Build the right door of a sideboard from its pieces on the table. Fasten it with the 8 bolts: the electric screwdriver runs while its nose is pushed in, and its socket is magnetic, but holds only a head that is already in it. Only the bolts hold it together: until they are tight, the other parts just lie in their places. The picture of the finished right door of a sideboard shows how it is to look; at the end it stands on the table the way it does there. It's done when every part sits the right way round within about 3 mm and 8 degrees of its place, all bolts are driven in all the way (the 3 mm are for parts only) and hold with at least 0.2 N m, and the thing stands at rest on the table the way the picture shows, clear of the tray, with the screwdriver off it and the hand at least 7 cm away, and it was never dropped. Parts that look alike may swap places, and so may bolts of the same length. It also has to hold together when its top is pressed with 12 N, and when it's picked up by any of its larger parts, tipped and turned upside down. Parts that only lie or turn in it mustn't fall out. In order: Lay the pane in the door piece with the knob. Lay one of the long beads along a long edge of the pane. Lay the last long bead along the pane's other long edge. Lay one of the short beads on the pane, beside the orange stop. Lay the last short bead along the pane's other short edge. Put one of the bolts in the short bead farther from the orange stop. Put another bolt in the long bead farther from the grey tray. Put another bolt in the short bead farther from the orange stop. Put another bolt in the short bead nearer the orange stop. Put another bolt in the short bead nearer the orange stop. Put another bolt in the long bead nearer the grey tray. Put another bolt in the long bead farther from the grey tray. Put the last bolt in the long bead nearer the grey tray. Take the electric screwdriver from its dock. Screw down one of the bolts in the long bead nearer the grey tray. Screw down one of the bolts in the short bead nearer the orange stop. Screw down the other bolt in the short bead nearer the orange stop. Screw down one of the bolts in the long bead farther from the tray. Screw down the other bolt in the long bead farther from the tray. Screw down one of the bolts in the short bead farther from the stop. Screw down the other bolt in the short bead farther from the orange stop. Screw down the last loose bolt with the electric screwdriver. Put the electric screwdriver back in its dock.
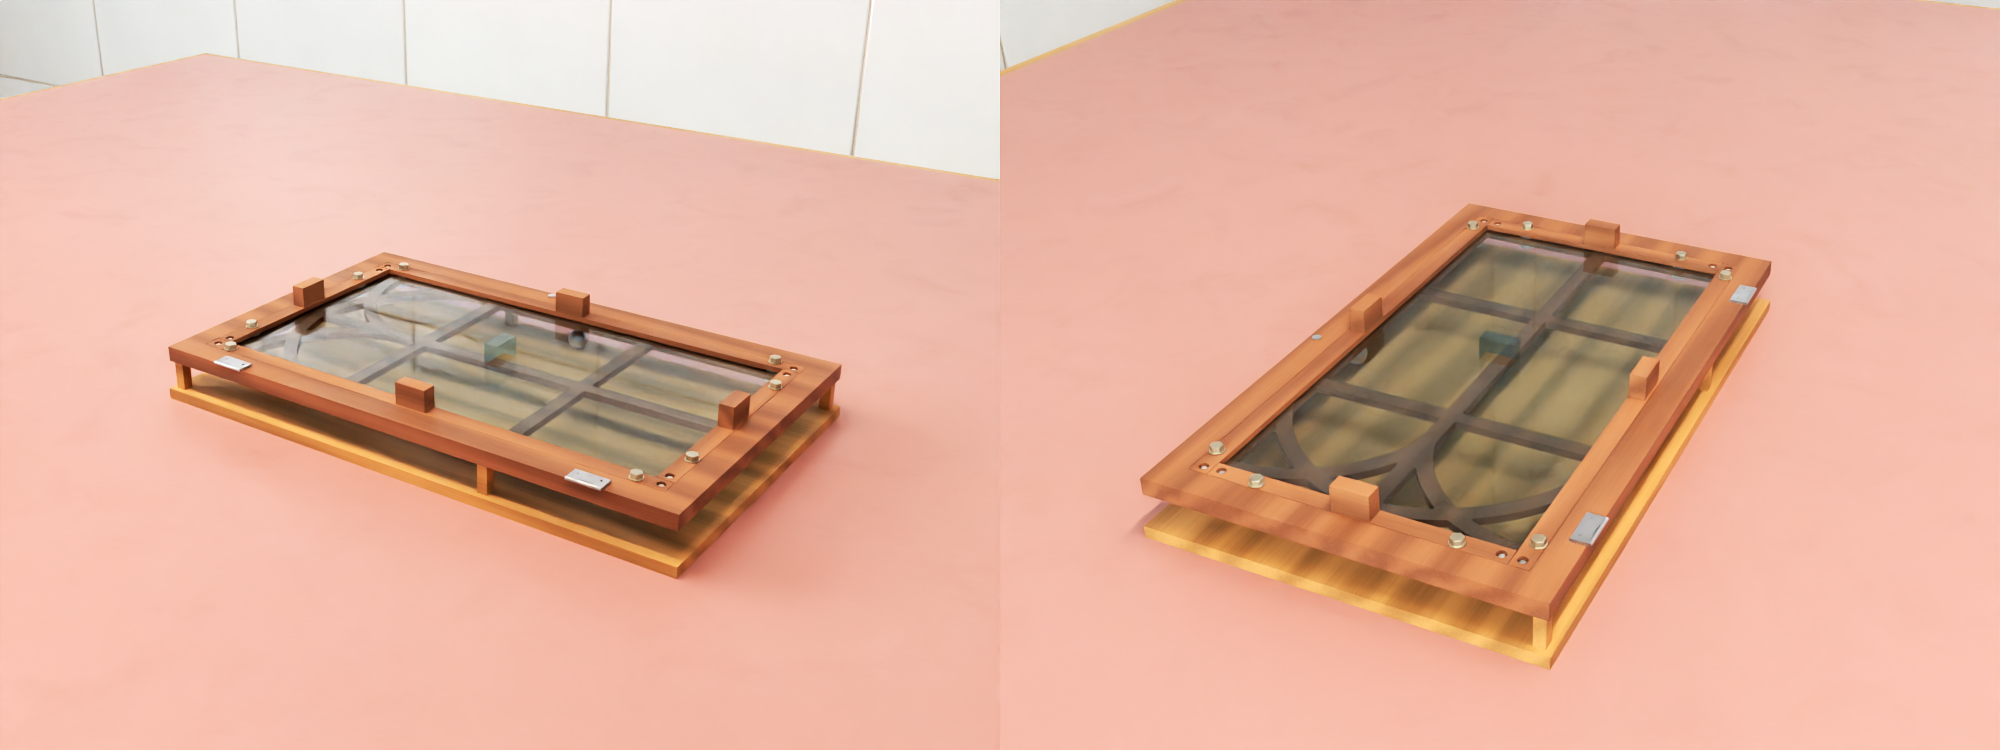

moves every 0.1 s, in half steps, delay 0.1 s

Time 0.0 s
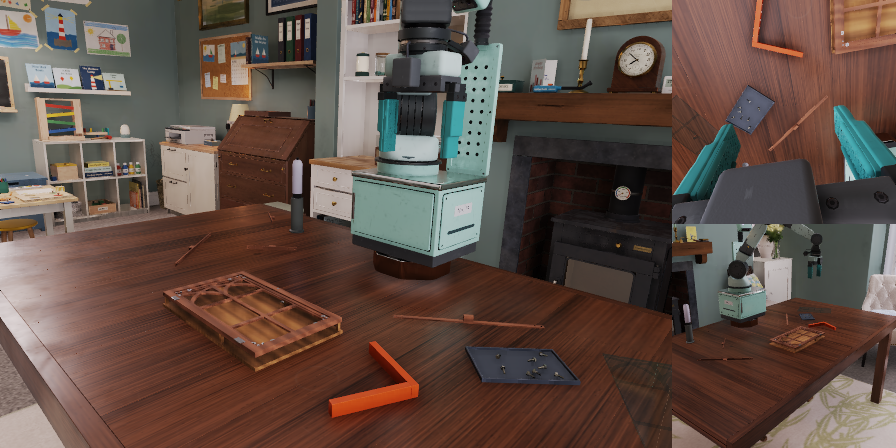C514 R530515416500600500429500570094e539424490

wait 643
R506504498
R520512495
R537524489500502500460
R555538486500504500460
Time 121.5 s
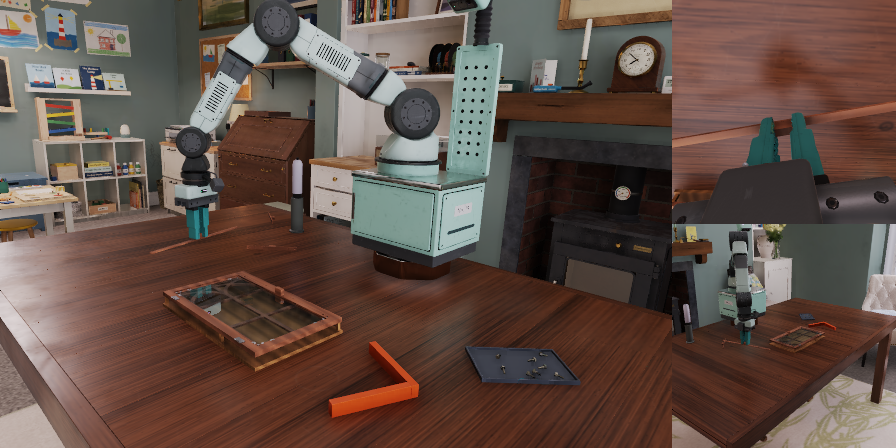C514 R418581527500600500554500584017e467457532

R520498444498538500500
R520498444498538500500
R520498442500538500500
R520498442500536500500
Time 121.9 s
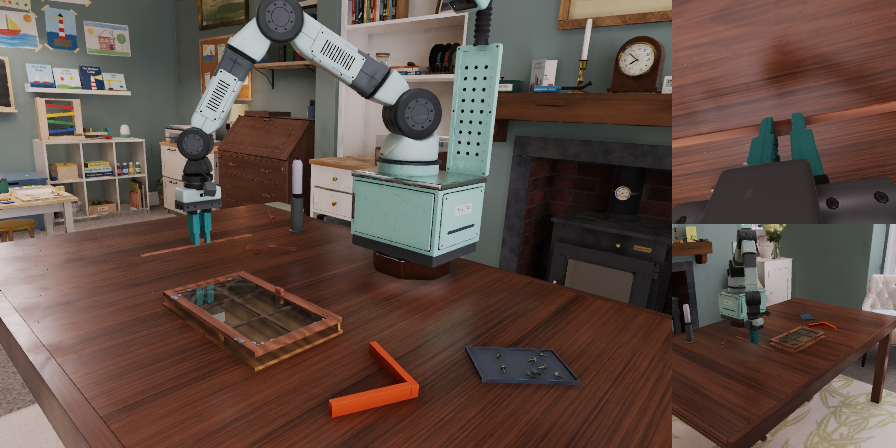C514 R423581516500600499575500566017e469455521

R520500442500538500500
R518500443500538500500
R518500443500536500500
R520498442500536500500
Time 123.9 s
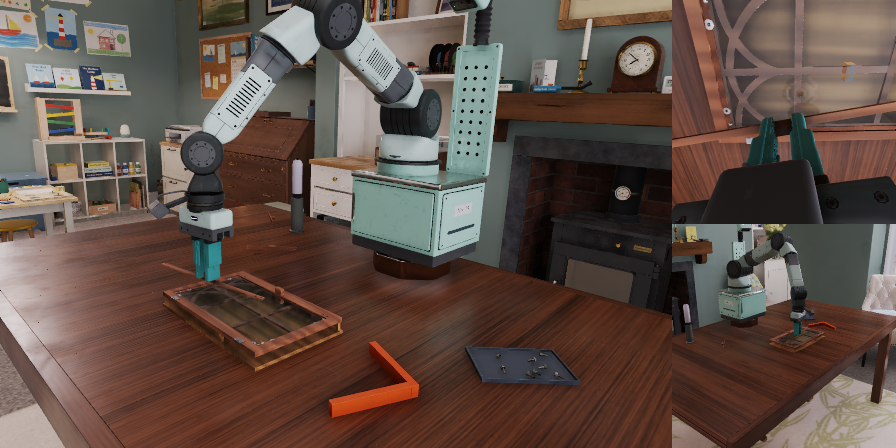C514 R444580455500600500579500439017e497461472

R523516432500518500500
R520526446
R512530469498502500500
R505530486
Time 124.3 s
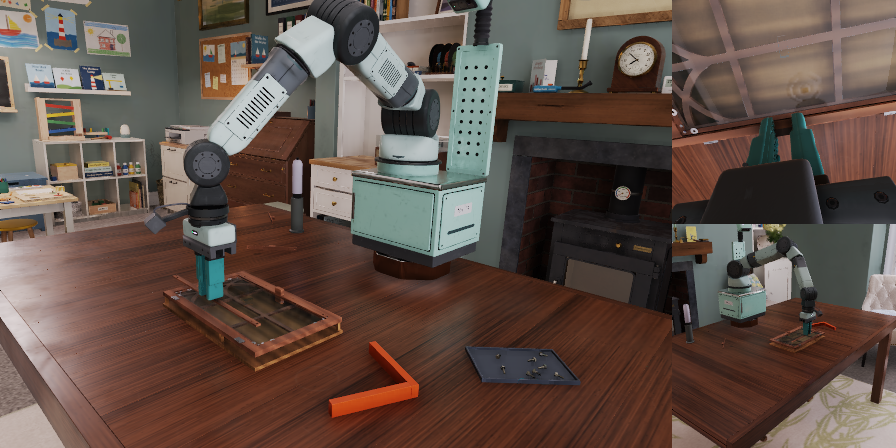C514 R449583441500600500570500428017e503468465

R500520496
hold
hold
R500500500
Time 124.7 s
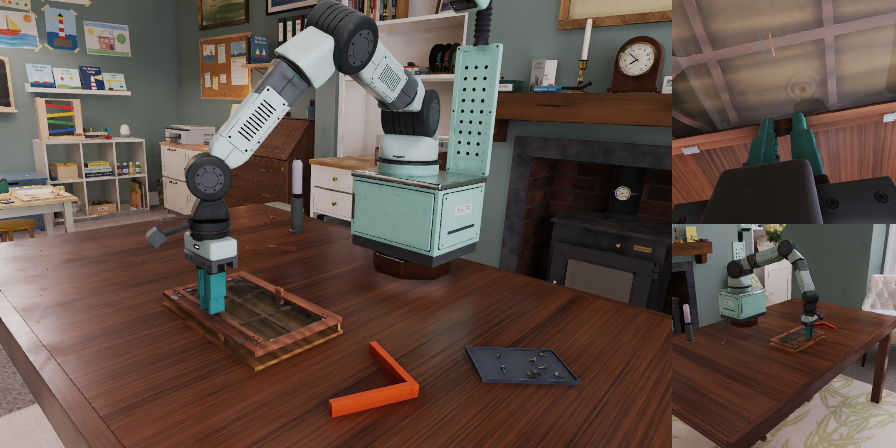C514 R449588439500600500570500428017e502471463

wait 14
R500502500
R500506500
R500508502
R498508502
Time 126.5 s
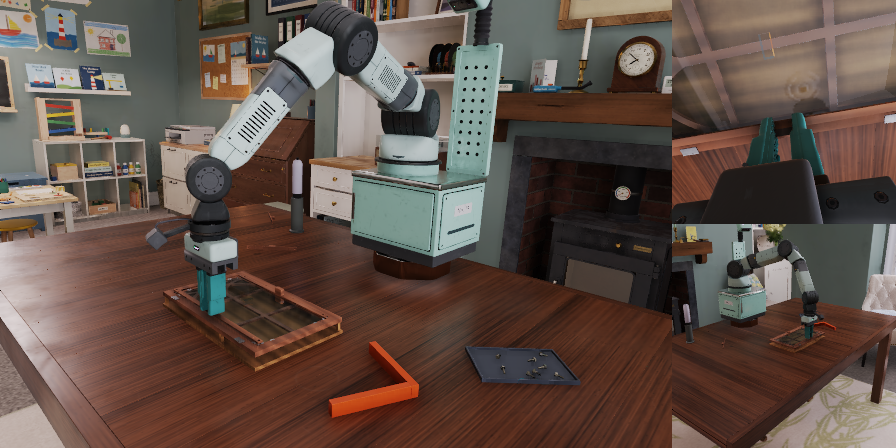C514 R449588439500600499570500428017e502472463

R498506502
hold
R502502500500500500500
R504502498
R504502496
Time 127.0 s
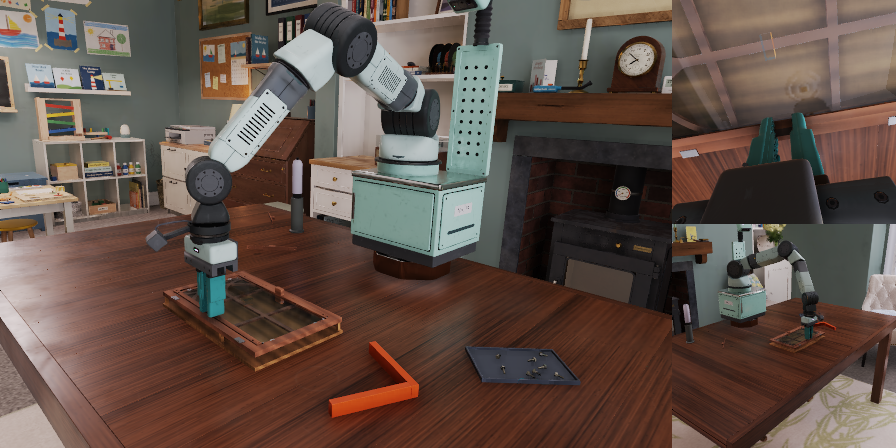C514 R449589439499600500570500428017e502472463

R500502496
R498502496
R496502498
R498502500
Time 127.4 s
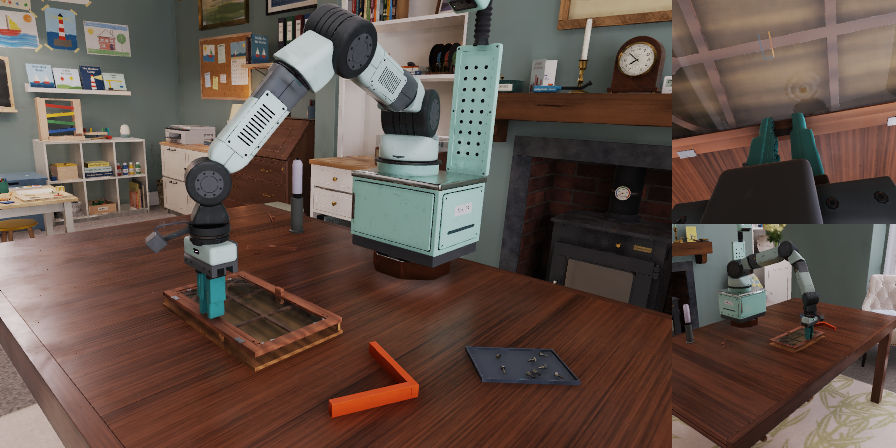C514 R449589439500600500570500428017e502473463

hold
R500502500
R500502500
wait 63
R500502500500500500514
hold
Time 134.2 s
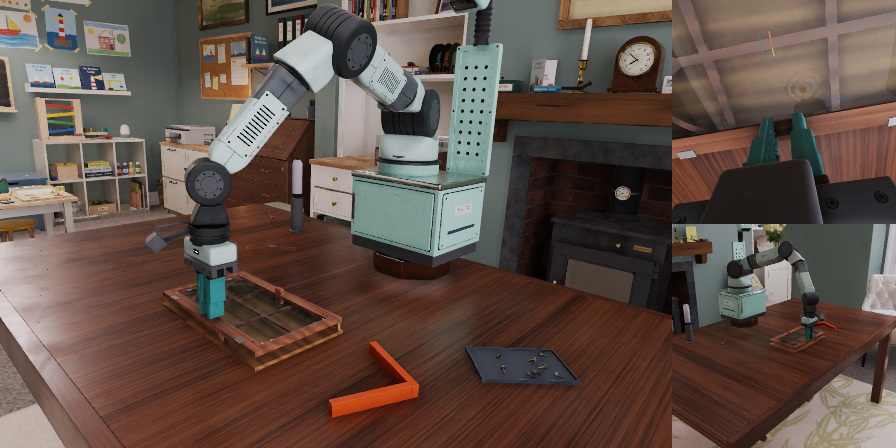C514 R449590439500600500570500428017e502473463

hold
hold
R500492500
R498476502
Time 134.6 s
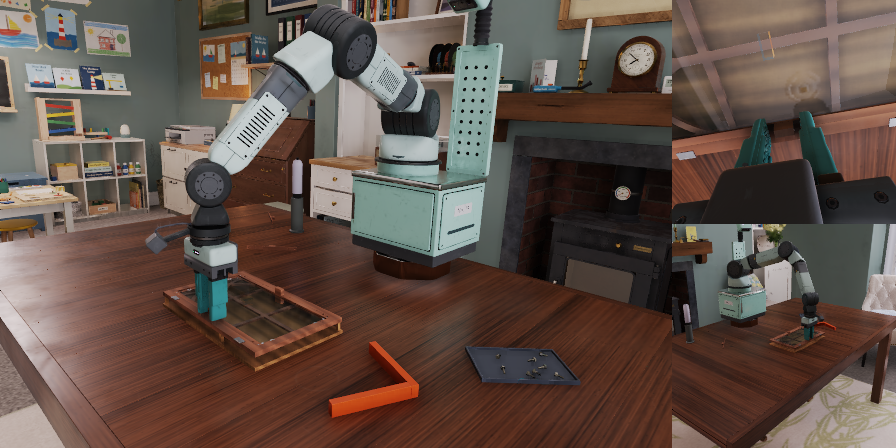C514 R449590439500600500570500428031e502473463

R497462518
R495462548500502500500
R491470577
R489480597500504500500
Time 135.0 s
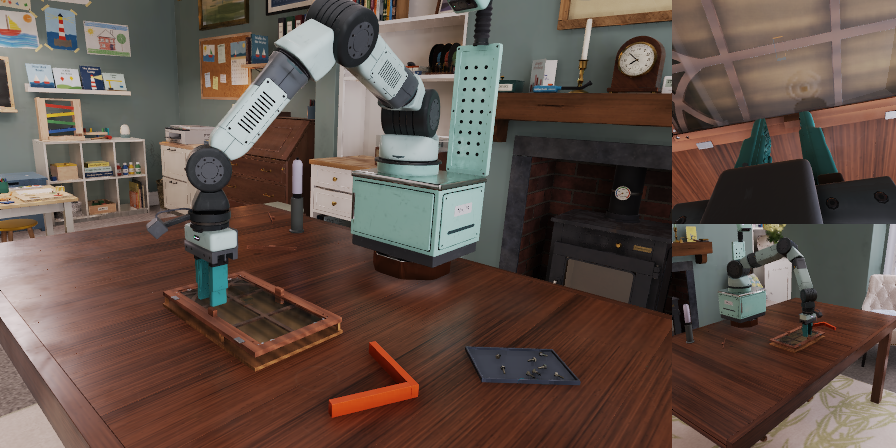C514 R449584443499600500569500428031e502467465

R488492605500506500500
R486498611502506500500
R484500613502508500500
R488500609500508500500
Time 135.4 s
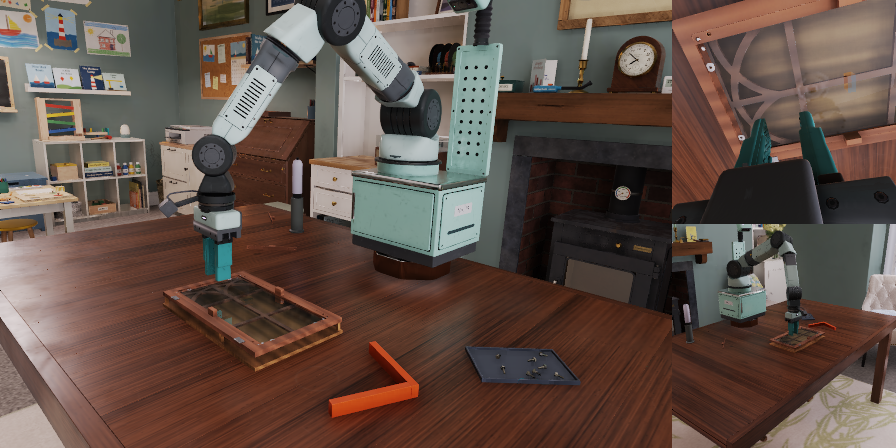C514 R446581465499600500567500426031e496458475

R488502613500510500500
R486502613500510500500e453480570
R486502611500510498500
R488500611500510498500
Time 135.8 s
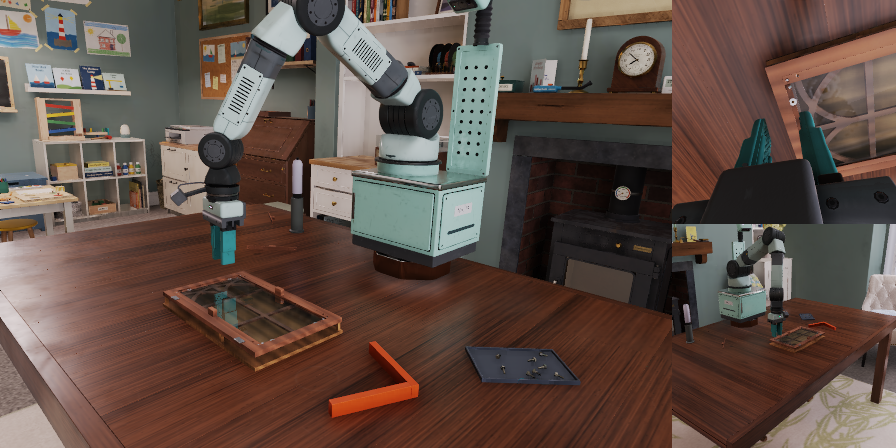C514 R443581489499600500562500421031e487453488

R490500611502510500500
R492498609502508500500
R492498613500508500500
R494500611500510500500
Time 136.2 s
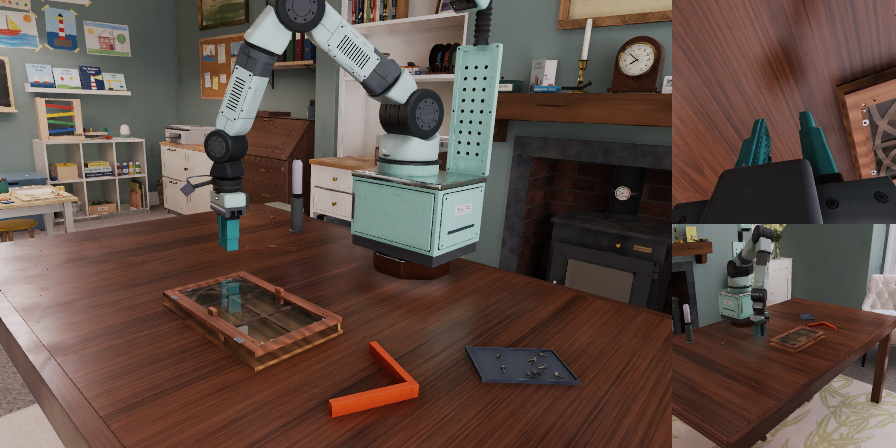C514 R441581509499600500557500418031e479451503

R496500615500510500500
R498502610500508500500
R498502612500510500500
R498502614500510500500
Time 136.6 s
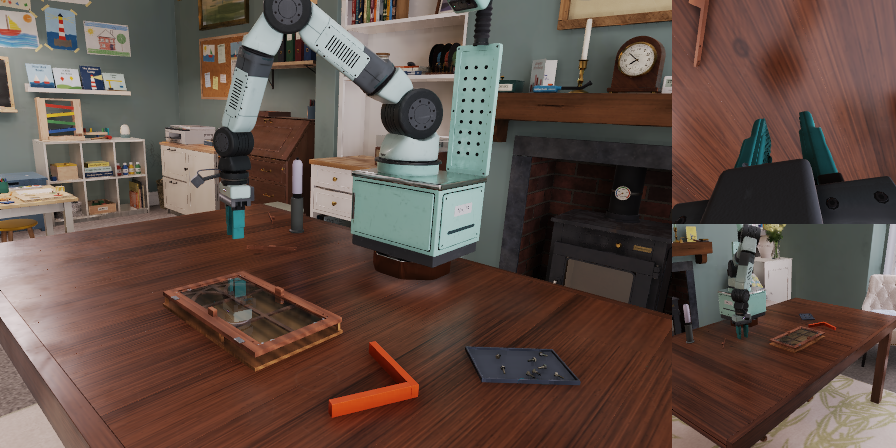C514 R440581536499600499551500414031e473450520

R502500612500510500500
R504500616502510500500e492506579
R504500612502508500500
R502500612500510500500
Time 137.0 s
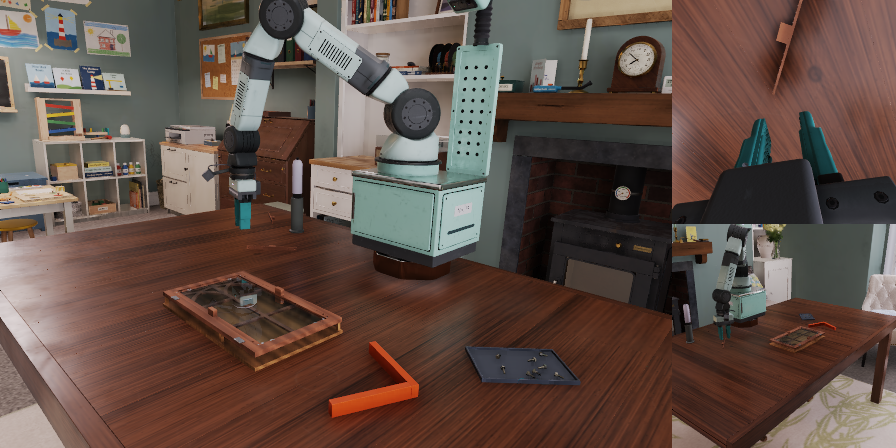C514 R440582560500600500544500410031e470451536

R504500608500510500500
R506500612500510500500
R510502610500508500500
R510500610500508500500
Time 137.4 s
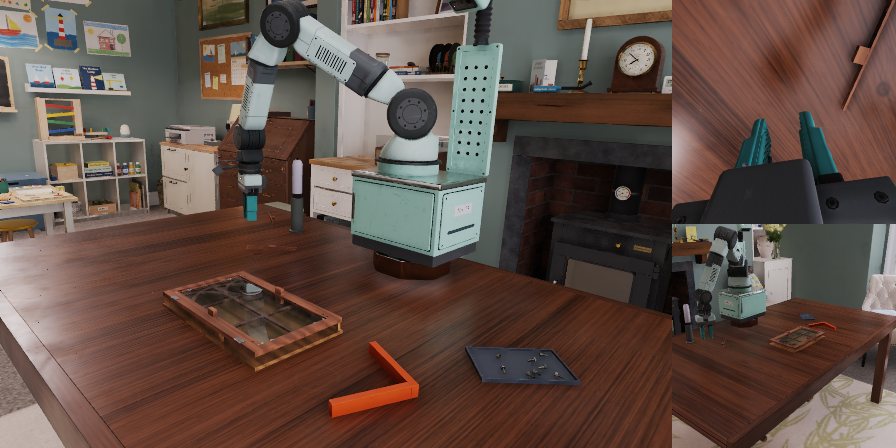C514 R441582583500600499538500407031e470453551

R510500612502510500500
R510500612502510500500
R510502612500510500500
R512502613500510500500
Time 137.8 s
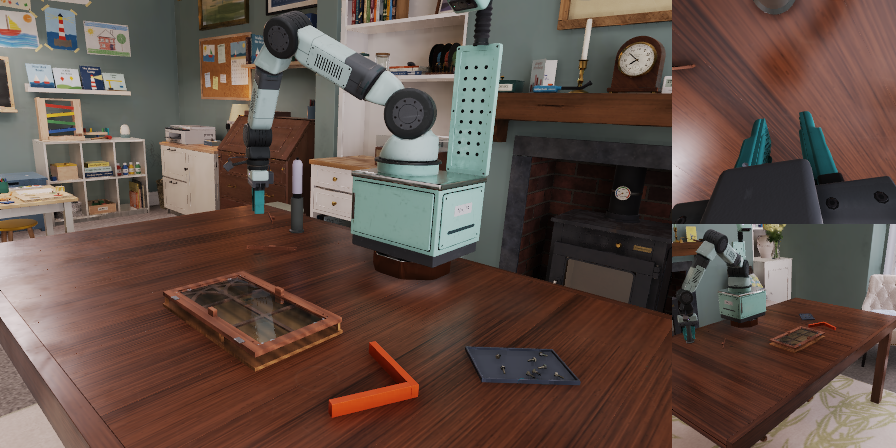C514 R443582607500600500531500405031e470458564

R512502607500508500500
R512502609500506500500
R512506607500506500500
R511516597
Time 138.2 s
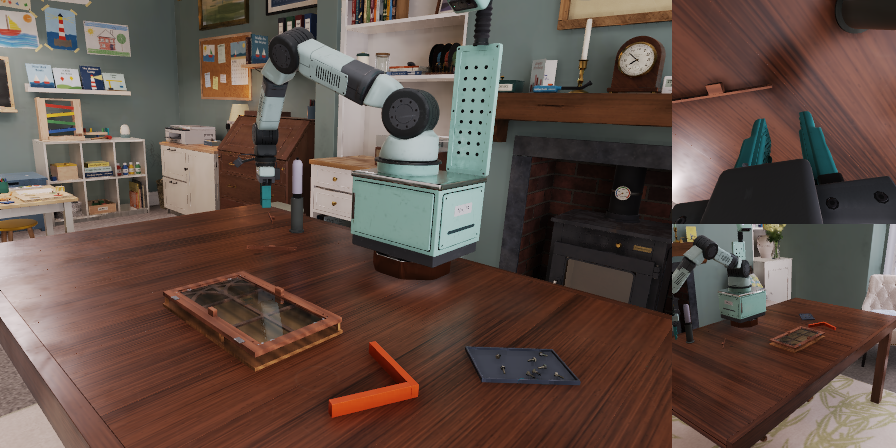C514 R445582627500600499526499403031e472467578

R508530578
R506542552502502502500
R502546532
R501538512
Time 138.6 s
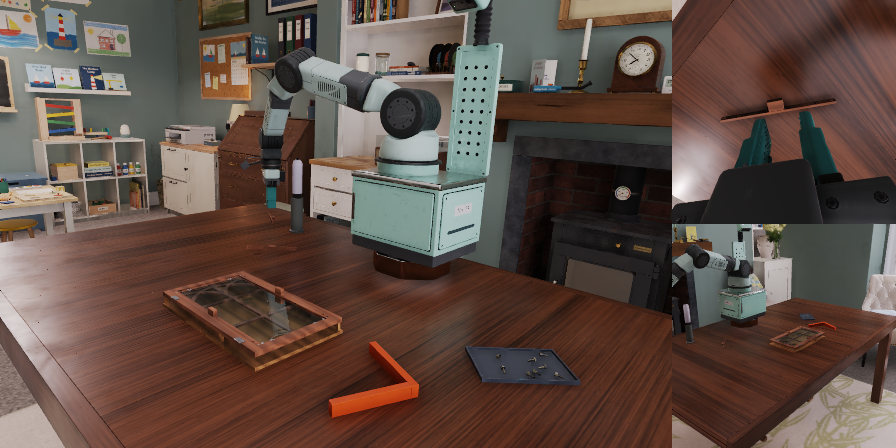C514 R447588647500600499524499403031e474478589

R500528502500500500500
hold
hold
hold
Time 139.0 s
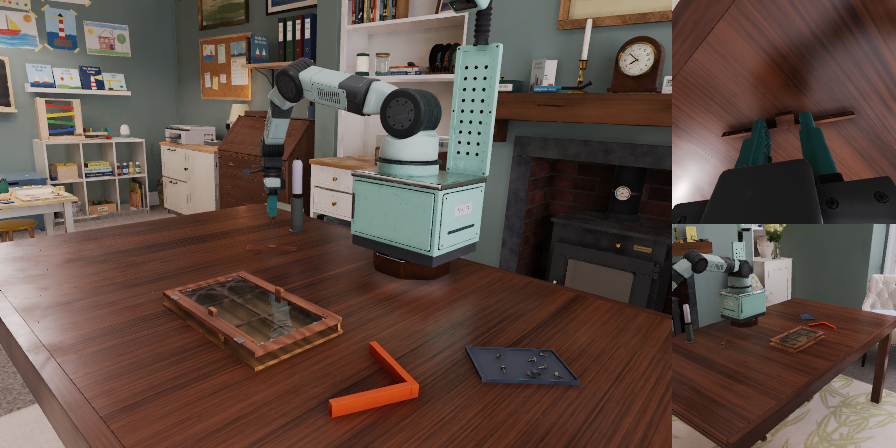C514 R447594649500600499523500403031e474483591

hold
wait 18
R500504500
R500510500
R500512500
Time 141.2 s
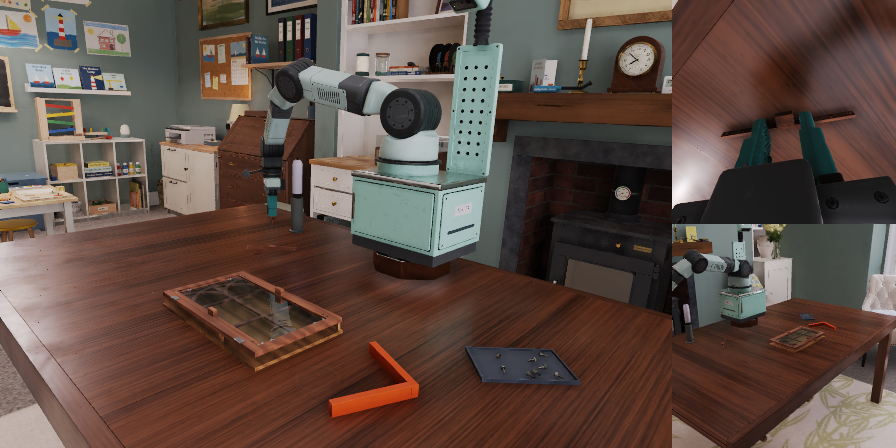C514 R447594648500600500523500403031e474483591

R500510498
R500506500
R500504500
R498504498
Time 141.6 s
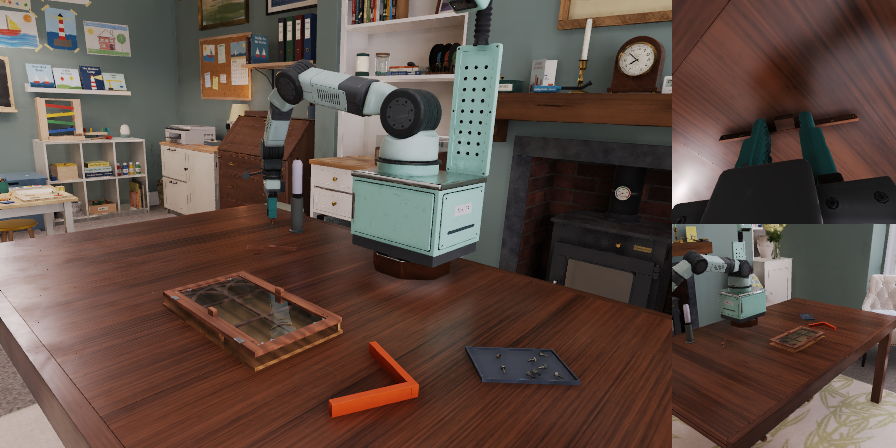C514 R447596648500600500523500403030e474485592

R494504498
R492504497
R492506497
R492506497
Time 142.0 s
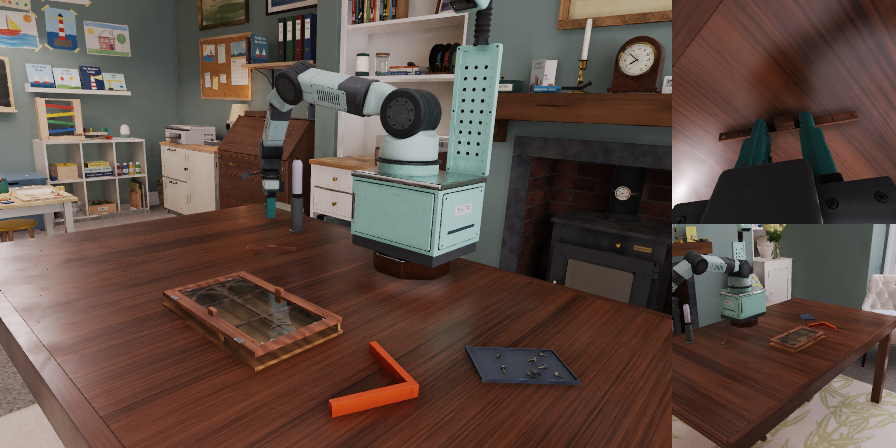C514 R446596648500600500523500403030e473485591

R494504496
R496502498
hold
hold
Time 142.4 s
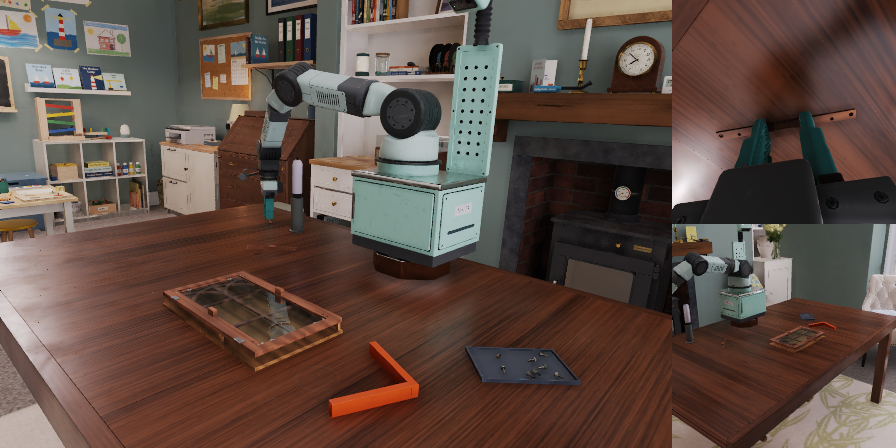C514 R445597648500600500523500403031e473486591

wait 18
R500500500500500500469
hold
hold
hold
hold
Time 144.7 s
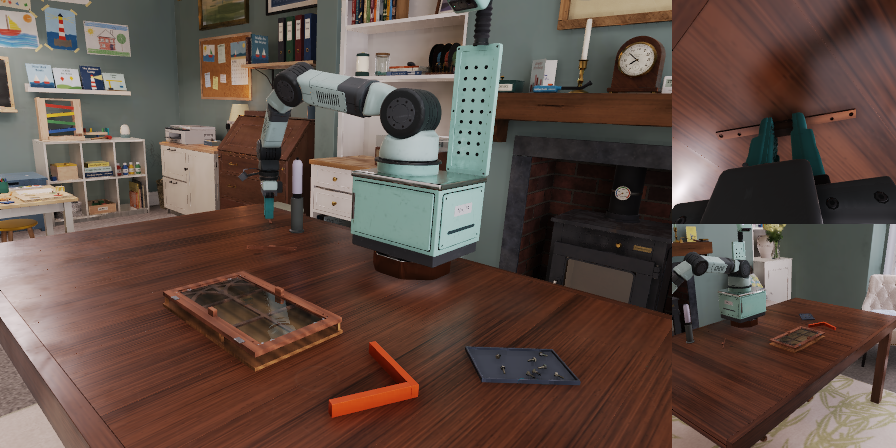C514 R445596648500600500523500403017e473486591

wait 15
R500486500
R500466500
R497448486
R498438466500498498500
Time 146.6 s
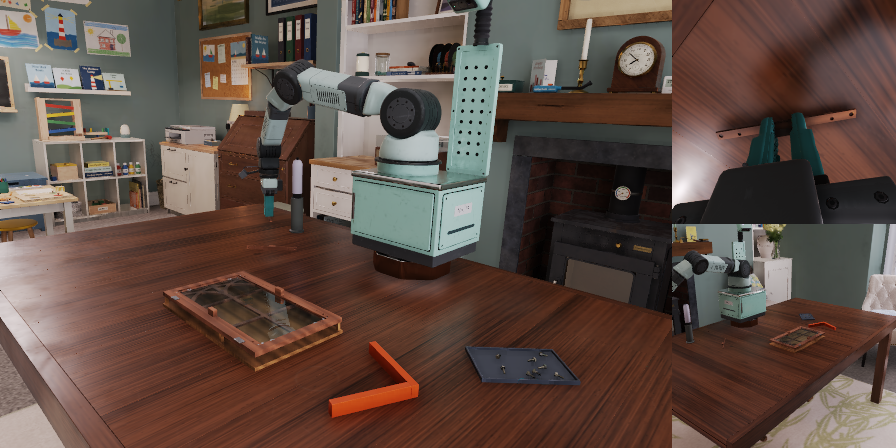C514 R445593648500600500523500403017e473484590

R493446436500494498500e497428454
R490460411500488500500
R488480395500482500500
R490492390500478500500
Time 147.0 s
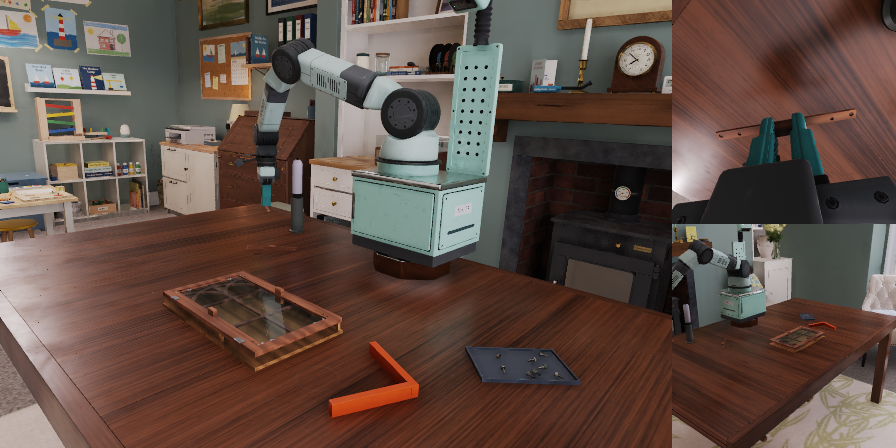C514 R443583635500600500528500404017e472469581

R490498388500472498500
R488498387500468498500
R488498389498468500500
R488500391498468500500
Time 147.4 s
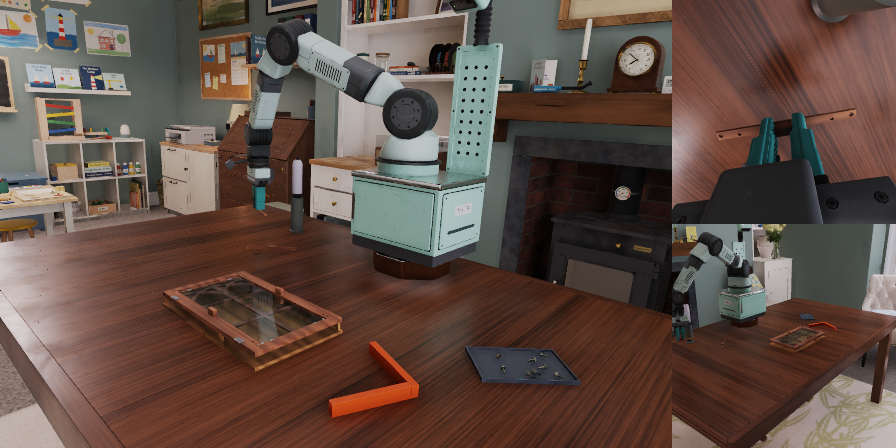C514 R441581612500600501546500411017e471460568

R490500390500466500500
R490498386500464500500
R490498390500466500500
R492500388498466498500
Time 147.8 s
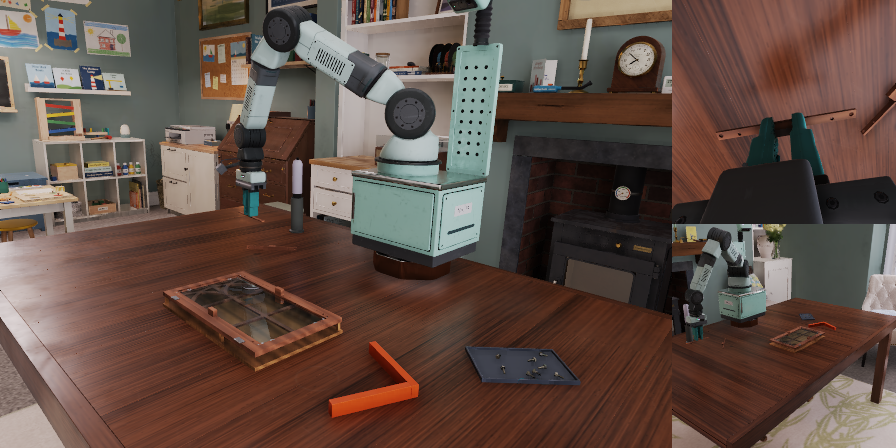C514 R439581589500600500566500425017e470454556

R496500388498466498500
R500500390500466500500
R502498388500466500500
R508498385500466500500
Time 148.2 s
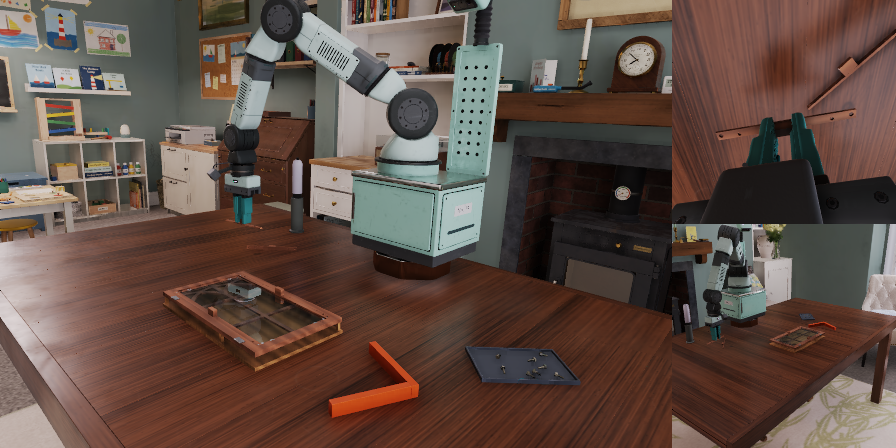C514 R438581565500600500583500444017e470451543

R510498389500466500500
R514498389498466500500
R516498393498468500500
R522498390500466500500
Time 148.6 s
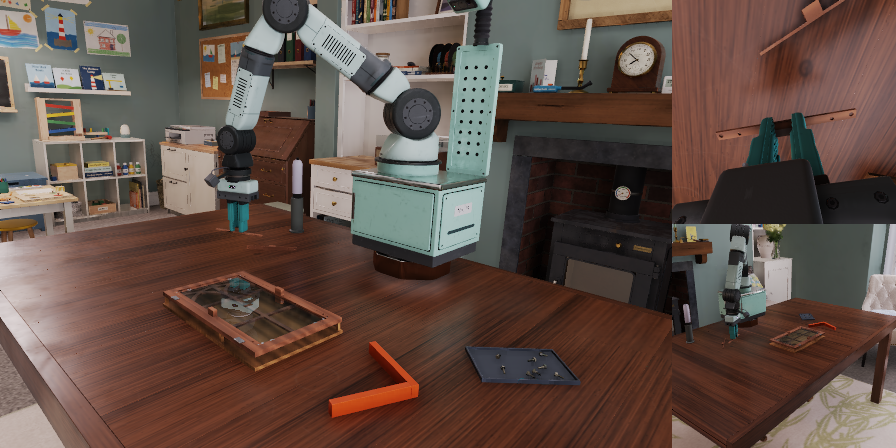C514 R440581542500600500594500466017e473448530

R524498394500466500500
R526498392500466500500
R528498392500466500500
R532498393500466500500e526496440
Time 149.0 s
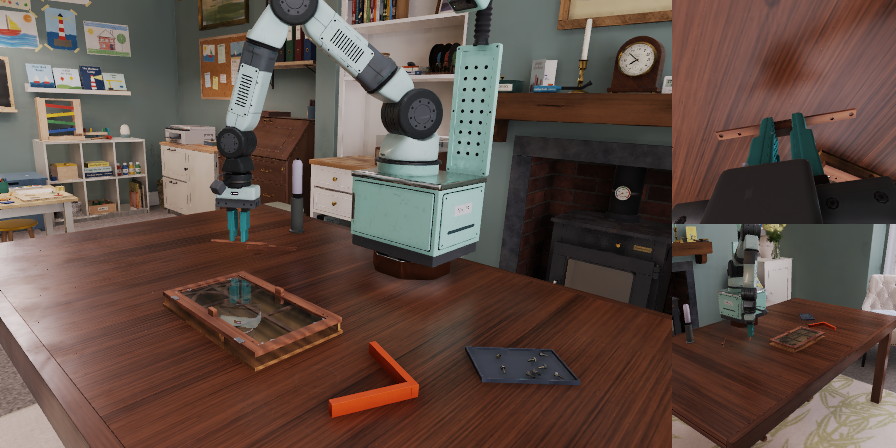C514 R444580522500600500599500487017e477446516

R535500395500466500500
R537500397498466500500
R541500397498466498500
R543498399500466500500
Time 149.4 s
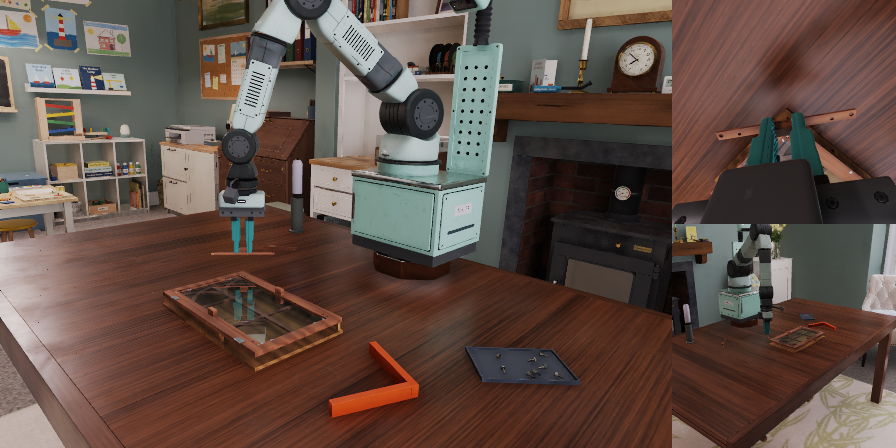C514 R452580497500600500599500515017e483446502

R547500400500466500500
R549500400500466500500
R549498400500466500500
R551498398500466500500
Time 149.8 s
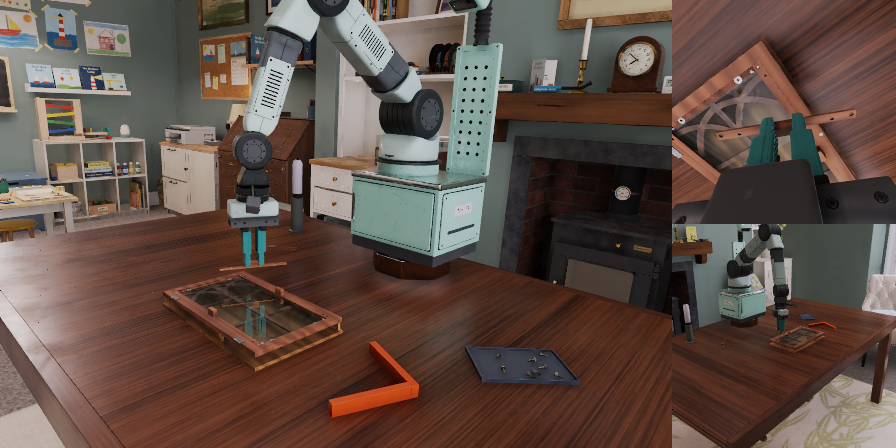C514 R462580476500600500592500539017e492447489

R549498402500468500500
R551498400498470500500
R551498400498474500500
R551498404500478500500
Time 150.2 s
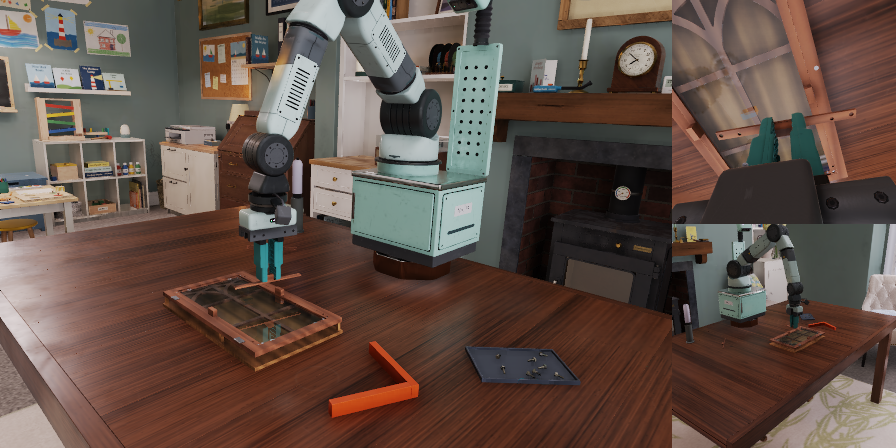C514 R473580454500600500580500560017e503448478

R548502408500484500500
R546508412500490498500
R535518431e522530468
R526526450498498500500
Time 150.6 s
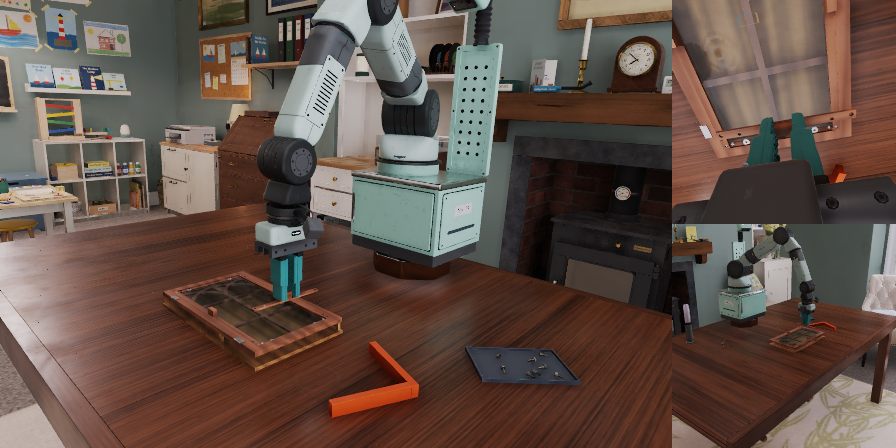C514 R483580435501600500572499569017e512453468

R514532471
R507532487
R500520498
hold
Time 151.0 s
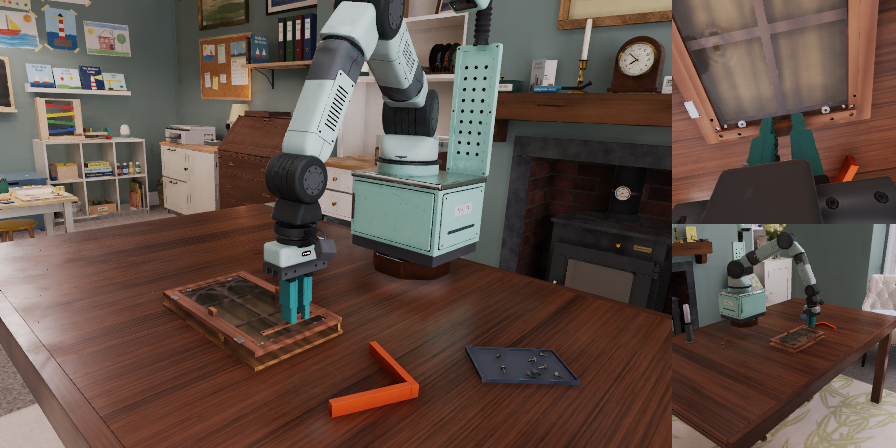C514 R487585428501600500571500570017e514459463

hold
R500500500
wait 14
R500500500502500500500
R500504502504500498500
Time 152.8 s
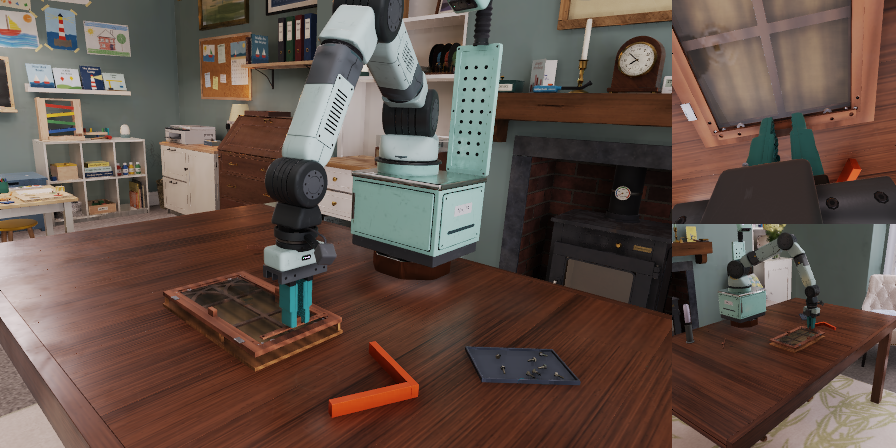C514 R487587428501600499571500570017e514460463

R498506502506500494500
R498506502
R500506500502500498500
R500506498
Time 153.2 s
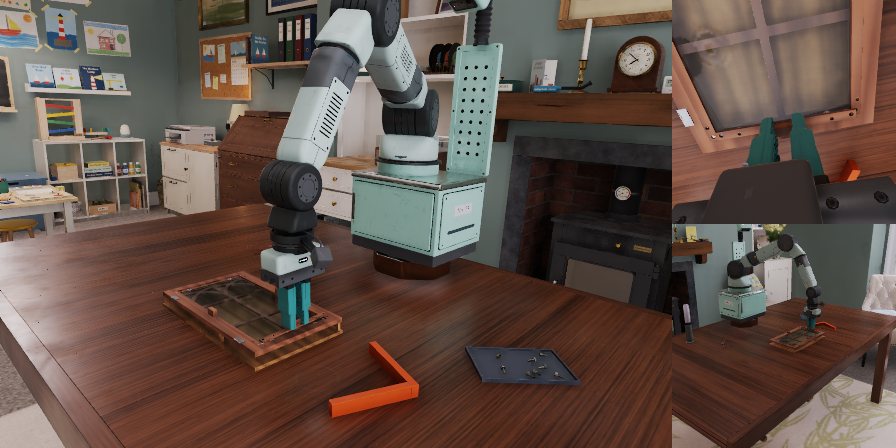C514 R486588428503600502571496570017e512462463

R498504496500500502500
R498504498498500502500
R500504498496500504500
R500504498
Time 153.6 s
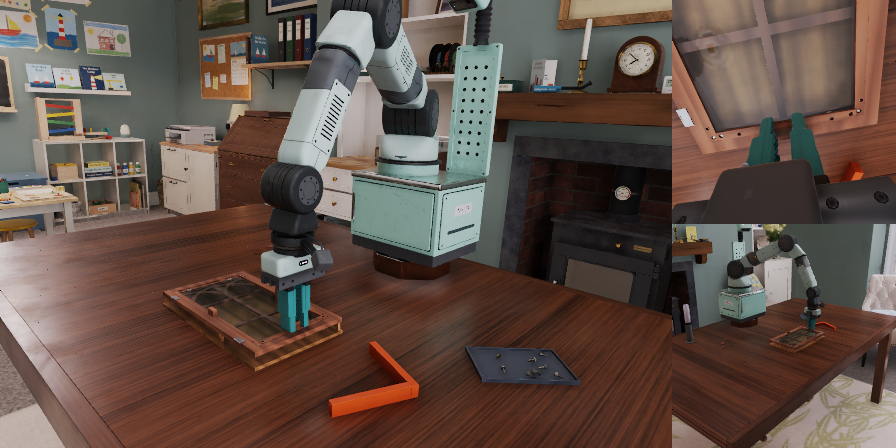C514 R486589427502600501571497570017e513462462

R502504498498500502500
R500504500
hold
R500502502
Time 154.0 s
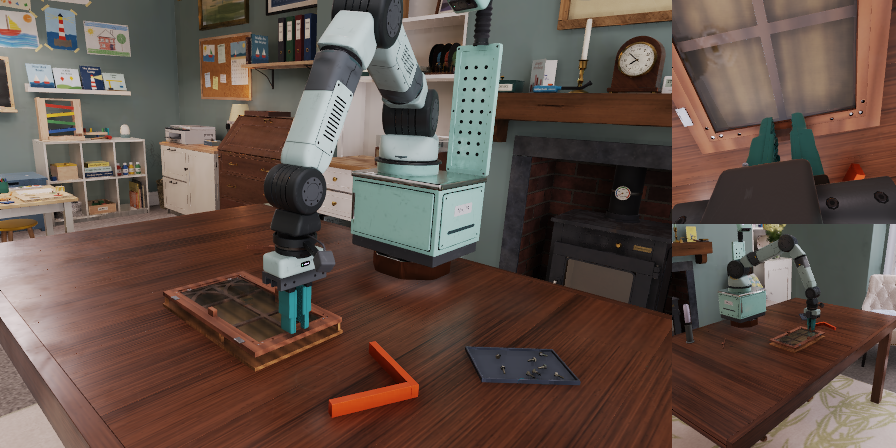C514 R486590427501600500571499570017e513462462

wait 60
R500502500
hold
hold
hold
hold
hold
hold
hold
hold
hold
hold
hold
R500502500500500500515
R500502500500500500513
hold
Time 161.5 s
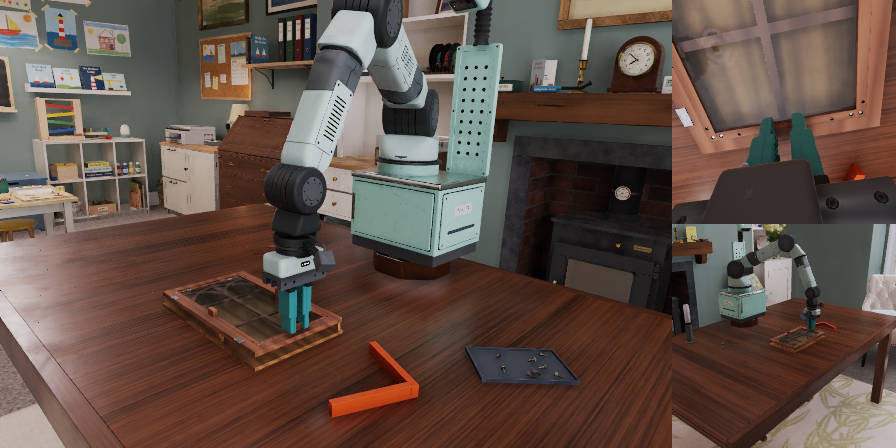C514 R486590427501600500571499570017e513462462

hold
R500498500
R500484502
R497468508
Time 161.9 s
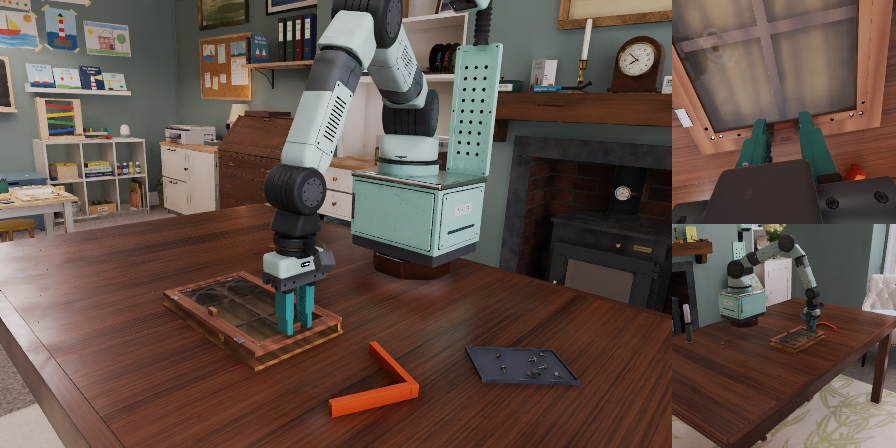C514 R486590427501600500571499570030e513462462

R484460529500496500500
R472464554500490500500
R461476571500480500500
R459488577500470500500
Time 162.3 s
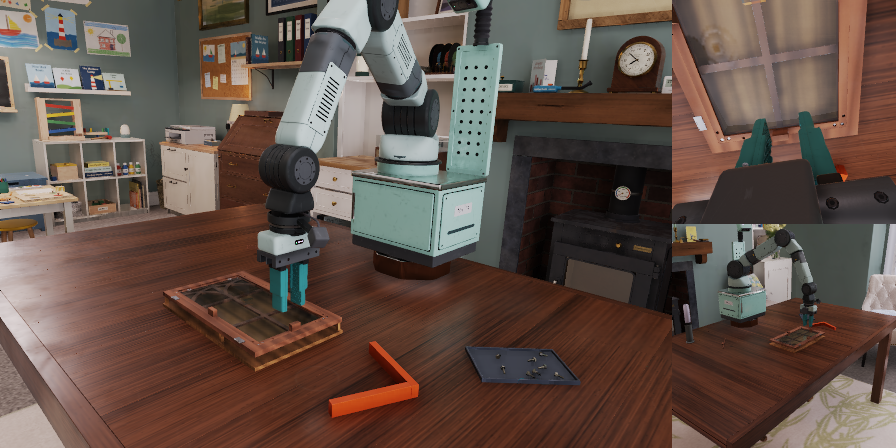C514 R482582435500600500568500574030e511455467

R457496575500464500500
R465500565500462500500
R466500563500462500500
R468500562500462500500
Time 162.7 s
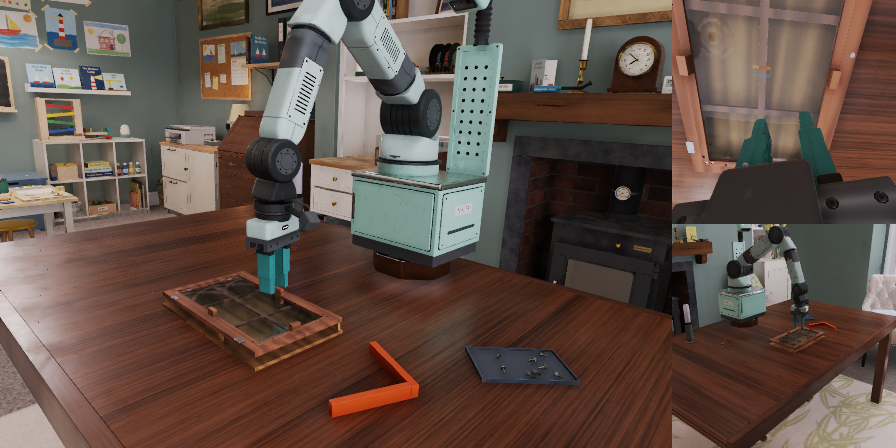C514 R475581449500600500549500587030e501450477

R466500563502462500500
R466500563502462500500
R468500562500462500500
R470500562500464500500
